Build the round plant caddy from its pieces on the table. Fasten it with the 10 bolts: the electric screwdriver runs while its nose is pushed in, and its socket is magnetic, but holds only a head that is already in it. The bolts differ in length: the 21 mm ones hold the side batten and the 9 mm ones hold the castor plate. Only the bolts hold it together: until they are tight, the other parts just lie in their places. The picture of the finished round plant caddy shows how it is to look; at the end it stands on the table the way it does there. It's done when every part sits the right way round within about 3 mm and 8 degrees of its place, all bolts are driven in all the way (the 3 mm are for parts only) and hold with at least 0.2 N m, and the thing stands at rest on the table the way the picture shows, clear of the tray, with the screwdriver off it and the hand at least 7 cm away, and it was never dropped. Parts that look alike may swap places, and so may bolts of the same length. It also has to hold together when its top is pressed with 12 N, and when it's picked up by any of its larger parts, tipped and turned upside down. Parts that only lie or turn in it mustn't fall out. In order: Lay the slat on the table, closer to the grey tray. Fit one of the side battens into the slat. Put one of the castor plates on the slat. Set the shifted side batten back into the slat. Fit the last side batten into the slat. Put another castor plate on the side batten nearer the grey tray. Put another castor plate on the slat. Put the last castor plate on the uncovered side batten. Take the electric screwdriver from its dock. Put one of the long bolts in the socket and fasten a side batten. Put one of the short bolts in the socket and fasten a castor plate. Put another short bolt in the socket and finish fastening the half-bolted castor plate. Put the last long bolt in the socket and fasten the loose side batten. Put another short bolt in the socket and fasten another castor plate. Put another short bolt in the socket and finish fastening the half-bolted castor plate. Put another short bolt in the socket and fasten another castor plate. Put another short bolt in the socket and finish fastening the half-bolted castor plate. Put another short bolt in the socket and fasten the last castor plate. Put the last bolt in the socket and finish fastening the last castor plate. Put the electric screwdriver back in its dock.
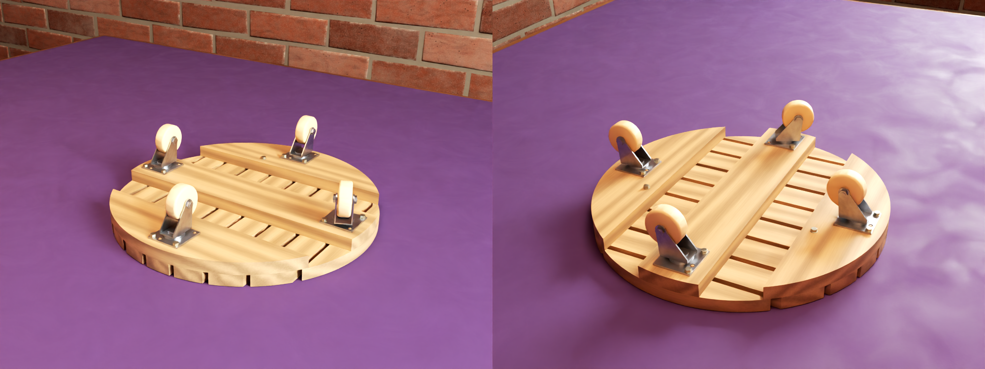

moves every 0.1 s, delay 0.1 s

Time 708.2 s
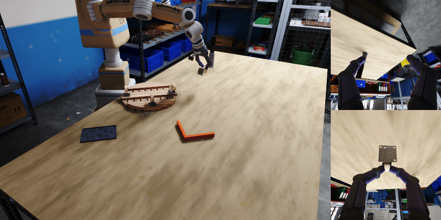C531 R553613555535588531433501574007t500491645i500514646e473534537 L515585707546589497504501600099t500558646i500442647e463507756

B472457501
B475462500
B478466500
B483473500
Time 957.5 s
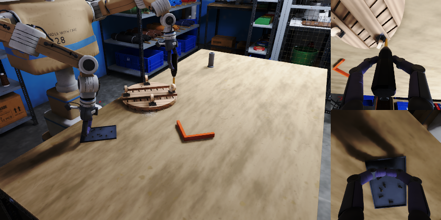C531 R416649450482598499495500600000t500493630i500506631e383548449 L511608547518598488540504591026t500520644i500478645e466528595

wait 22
L498501501
L498499501
L498497501
L498497501
L498496501
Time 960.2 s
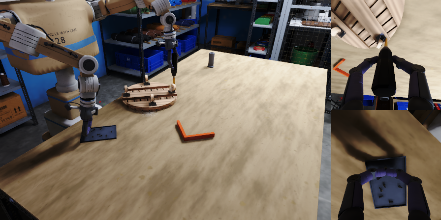C531 R416649450482598499495500600000t500493630i500506631e383548449 L511608547518598488540504591026t500520644i500478645e466528595

L498495501
L498493500
L498491500
L497488501
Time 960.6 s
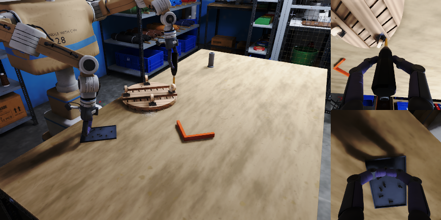C531 R416649450482598499495500600000t500493630i500506631e383548448 L511606547518598488540504591026t500520644i500478646e466527595

L498486501i500546472
L498484501
L497484500
L497488501
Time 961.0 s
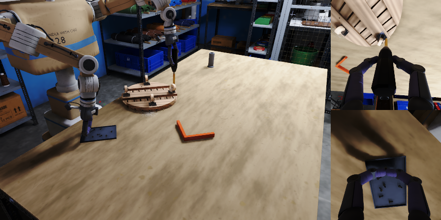C531 R416649450482598499495500600000t500493630i500506631e383548448 L511601547518598487540504591026t500520644i500478646e465524595

hold
L498497501
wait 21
Rt500519483
hold
R498497501500501500500
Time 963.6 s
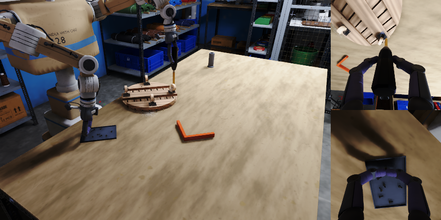C531 R416649450482598499495500600000t500493630i500506631e383548448 L510599547518598488540504591026t500520644i500478646e465523595

R499496501500503500500 L498497500
R500494501500507499500 L498493501
R501493501500511499500 L498489501
R502492502500517499500 L496483500499499501500
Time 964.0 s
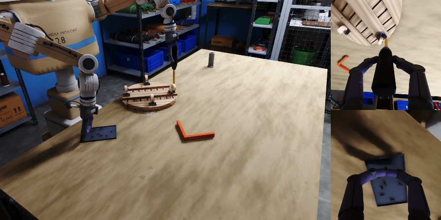C531 R417648450483598500502500600000t500493630i500506631e382547448 L511598547518598488540504592026t500520644i500478646e464523595

R503492502501523498500 L494478498499499502500e491490490
R504492502501528498500 L488475491497497504500
R504493502502532499500 L482475484495495507500
R505493502503534500500 L475480477492492510500e492493488
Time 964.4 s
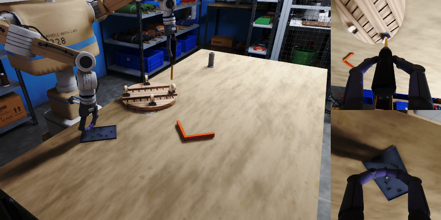C531 R419645451486599507539499592000t500493630i500506631e380548445 L507589544514598484536510593026t500520644i500478646e462518593

R505494502503534501500 L469488472490490512500
R505495503504533501500e497504497 L465495469489490513500e502503500
R504496503506533501500 L462500467488489514500
R505497503508533501500 L460506467488489515500
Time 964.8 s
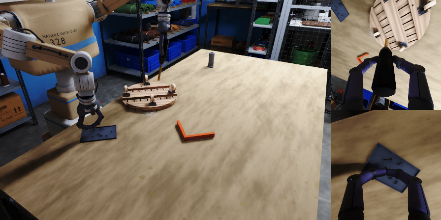C531 R421643452491598519579495561000t500493630i500506631e378550443 L494585530500596471519529594026t500520644i500478646e460516592

R504498502509532502500 L462510469488489515500
R504499502511532501500 L462515470488489515500
R504499502513532499500 L462518471488490514500
R504499502513531498500 L461521471488490513500
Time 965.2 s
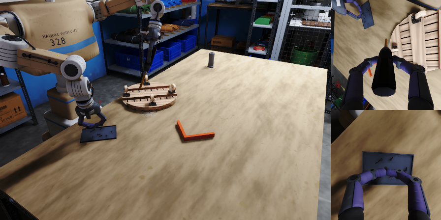C531 R424643454503594535599492515000t500493630i500506631e373554439 L478591516486588454496546589026t500520645i500478646e466526597

R503500502513528498500 L462522471489490512500
R502500502512523497500 L463522472490491512500
R502500502510518497500 L464522473490491512500e502537498
R501500501507513497500i500473477 L466523475490492511500
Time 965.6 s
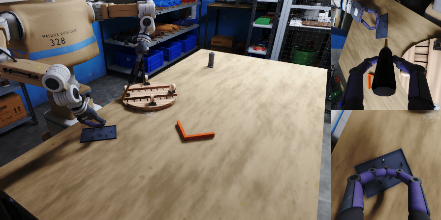C531 R426643455521586547596490474000t500493630i500506631e361562432 L462601502479577439475556579026t500520645i500478646e470543599

R500500502505509498500 L469524477491493509500
R499499502503505499500 L474522478494495507500
L478520480495496505500
L485515485
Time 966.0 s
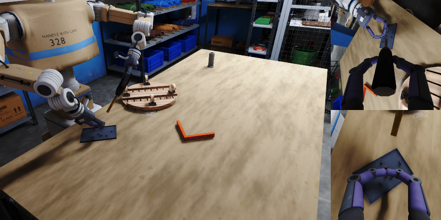C531 R427643456529582549592491462000t500493630i500506631e355566430 L450611491477567430461559570026t500520645i500478646e469558596

R499498501500500499500 L490510489498499501500
L493506493
L496502496
L498500499
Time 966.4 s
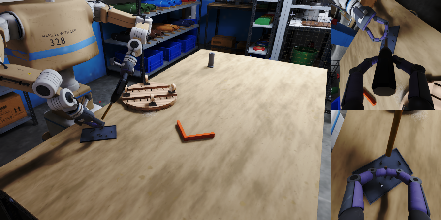C531 R427643455529582549592490462000t500493630i500506631e355566429 L446616486476565428459560568026t500520645i500478646e466563591

L499499501
hold
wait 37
Lt500469485
hold
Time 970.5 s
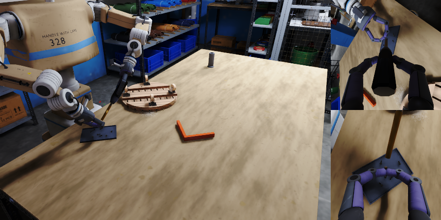C531 R427643455529582549592490462000t500493630i500506631e355566429 L446617485477565428459560568026t500520645i500478646e466564591

hold
Lt500468484i500545472
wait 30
Lt500468483
hold
hold
hold
hold
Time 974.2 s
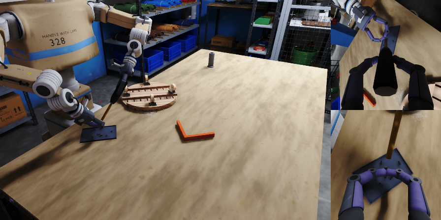C531 R427643455529582549592490462000t500493630i500506631e355566429 L446617485477565428459560568026t500521645i500479645e466564591

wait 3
Ri500473478 L499498501
L497500498
L495501495
L496501495
Rt500519482 L497501496500499501500
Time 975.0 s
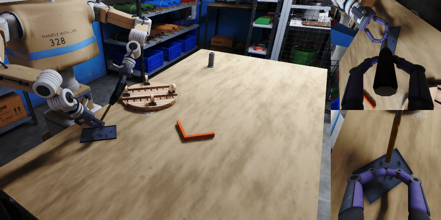C531 R427643455529582549592490462000t500493630i500506631e355566429 L445618483476565428459560568026t500521645i500479645e465564589

L497500498
L498500499500500500500
L498499499
L498499499i500544473
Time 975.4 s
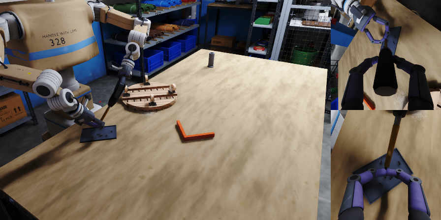C531 R427643455529582549592490462000t500493630i500506631e355566429 L444619482476566428458560568026t500521645i500479645e465565587

hold
L498498501
hold
R500497502500501501500 L497498502
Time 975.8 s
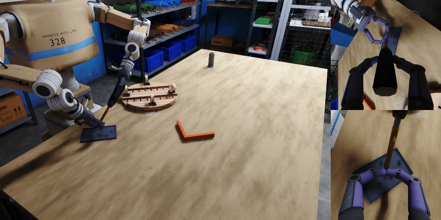C531 R427643455529582549592490462000t500493630i500506631e355566429 L443619481476566428458560568026t500521645i500479645e464565586

R499497502502505503500
R499498502503508505500 L498498502500499501500
R498499502503509506500t500517484i500475480 L499498502503495505500e499497496
R498499502503508505500t500515486i500478484 L500498502504494507500
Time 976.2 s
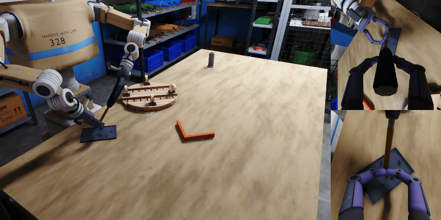C531 R427643456529582549589496454000t500493630i500506631e355567429 L442619481476566428456559568026t500521645i500479645e464566586

R499499502501505502500t500513488i500481487 L500498501500501500500
R499498502500502501500t500512489i500482488 L500499502495507492500
Rt500513489 L500498502493509489500
L501498502494508490500
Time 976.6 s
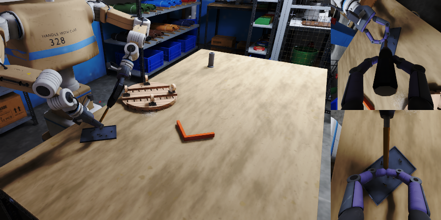C531 R426643456529582549586500449000t500493630i500506631e354567430 L443619481477565428461561568026t500521645i500479645e464565586

L500498501
Rt500513488i500481487 L499498501499501499500
Rt500514488
Rt500514487i500480486
Ri500479485
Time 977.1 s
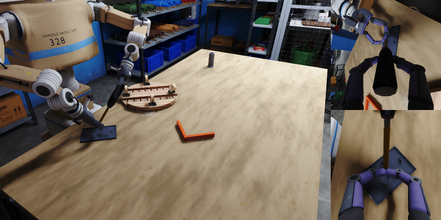C531 R426643456529582549586500449000t500493630i500506631e354567429 L443619481477564427468566568026t500521645i500479645e464565587

Rt500515487
Rt500515486i500478484
Rt500516486
Ri500477483
Rt500516485i500476482
Rt500517484i500476481
Ri500475481
Rt500516485i500477482
Rt500514487i500480486
Rt500512489i500483489
Rt500510491i500487492
Rt500508493i500491495
Rt500507494i500492496
Rt500507493
Rt500508493i500491495
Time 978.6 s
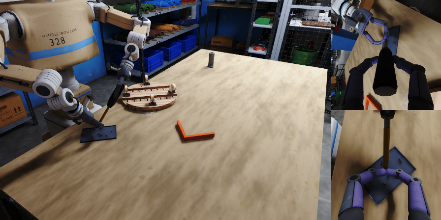C531 R426643456529582549586500449000t500493630i500506631e354567429 L443619481477564427468566568026t500521645i500479645e464565587

Ri500490495 L500497502
Rt500509492i500489494 L501497503
hold
R499499501t500510491i500488493
Ri500487492
Rt500511491i500486492
Rt500511490i500486491
Rt500512490i500485491
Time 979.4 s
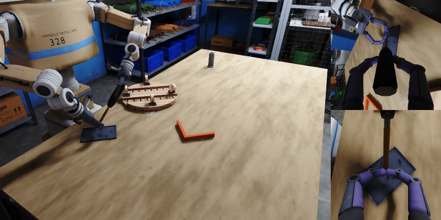C531 R427643456529582549586500449000t500493630i500506631e355567430 L443619481477564427468566568026t500521645i500479646e465565587

Ri500484490
Rt500513489
Ri500483489
Ri500482488
Rt500514488i500481488
Ri500481487
Rt500515487i500480486
hold
Rt500516486i500479485
Ri500478484
hold
Rt500517485i500477483
Rt500516485
R499499501t500508494i500488493
Rt500499500i500499500
Rt500498500i500502500 L499497502
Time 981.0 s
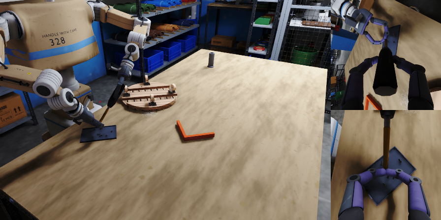C531 R427643456529582549586500449000t500493630i500505631e355567430 L443619481477564427468566568026t500521645i500479646e465565587

Rt500497500i500504500
hold
Rt500499500
Rt500499500i500503500
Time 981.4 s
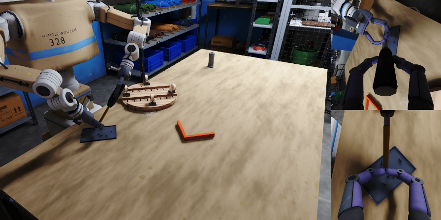C531 R426643456529582549586500449002t500490630i500509631e355567430 L443619481477564427468566568026t500521645i500479646e465565587

Ri500501500 L500499501
Rt500498500i500503500
R499498501
R499497500
R498495500
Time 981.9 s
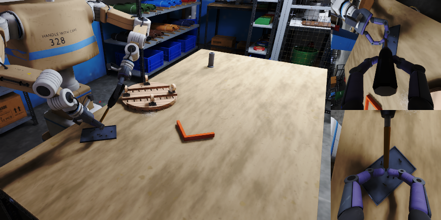C531 R427643456529582549586500449007t500488630i500511631e355567430 L443619481477564427468566568026t500521645i500479646e465565587

R498494500 L500497502
R497494500499501501500 L501496503
R496495501497502502500 L502494505
R494496503495503503500 L503492509
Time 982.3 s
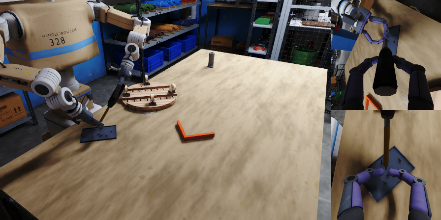C531 R426642455529582549586500448008t500488630i500512631e354566429 L444619481477564427468566568026t500521645i500479646e465565587

R493497505492504505500 L507488514500501499500
R491500507490505507500 L513483519
R491503508489506508500 L518480523502502498500
R491506508489507509500 L522478526504504496500e508475514
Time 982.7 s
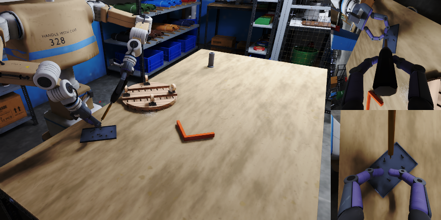C531 R423642456525589537582500443008t500488630i500512631e353565428 L447615487477564427470567568026t500521645i500479646e467562593

R492507507490506508500 L527477527505506493500
R494507506491505507500 L531478527507508491500
R496505505494504505500 L533479525508510490500
R497504504496503504500 L535480525509510488500
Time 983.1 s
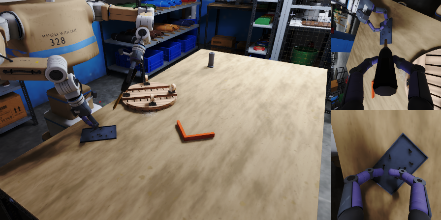C531 R419645458517596522577501436008t500488630i500512631e357565430 L458606498478572434482564575026t500521645i500479646e470550598

R497502503497501502500 L532482525510510488500
L529482525510511488500
L529483524510511487500
L528486523510510487500e487469482
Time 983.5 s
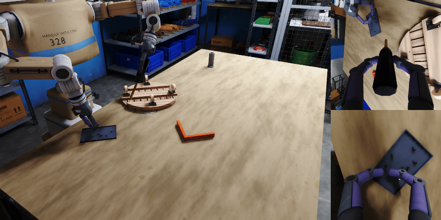C531 R419647458514598517575500434008t500488630i500512631e360566432 L473599509481583448504554584026t500521645i500479646e469536597

L528488523510511487500
L528489524510511487500
L527491525510510487500
L525494525510510487500
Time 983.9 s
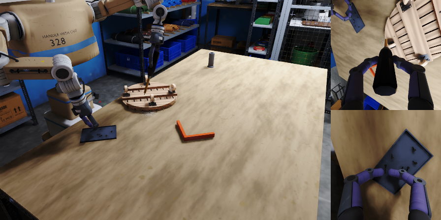C531 R418647458514598517575500434008t500488630i500512631e360566431 L486595519490592463527538588026t500521645i500479646e464525591

L524497525510510487500
L523499524510510488500
L521503522509509489500
L518506519507508490500
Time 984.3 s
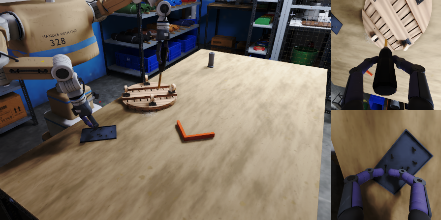C531 R418647458514598517575500434008t500488630i500512631e360566431 L497594530502597477546519587026t500521645i500479646e460520586

L513509516506506492500
L509511513505504495500
L505511509503503497500t500468483
L502509505
